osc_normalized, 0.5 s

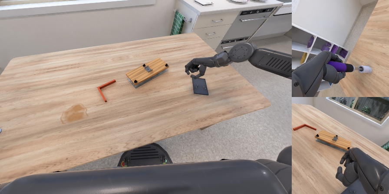R 481 -269 155, -13 28 -95, 87 49 2, 2, tips 17 35 106, 18 59 107, 6 43 74, -10 40 66, -22 39 60. L 259 792 248, -25 -1 -97, -18 -98 6, 10, tips 16 -32 124, 23 -66 126, 5 -49 121, -10 -43 56, -22 -42 51. Base. Head -3 53. Camera 107 -3 555, 53 -4 -85, -6 -100 1

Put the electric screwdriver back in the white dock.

[0.000, 0.000, 0.000, 0.000, 0.000, 0.000, 0.97, 0.000, 0.000, 0.000, 0.000, 0.000, 0.000, 0.000, 0.000, 0.000, 0.000, 0.000, 0.000, 0.000, 0.000, 0.000, 0.004, 0.001, -0.263, 0.000, 0.000, 0.000, 0.99, -0.007, 0.000, 0.000, 0.000, 0.000, 0.000, 0.000, 0.000, 0.000, 0.000, 0.000, 0.000, 0.000, 0.000, 0.000, 0.000, 0.000, 0.000, 0.000, 0.000]
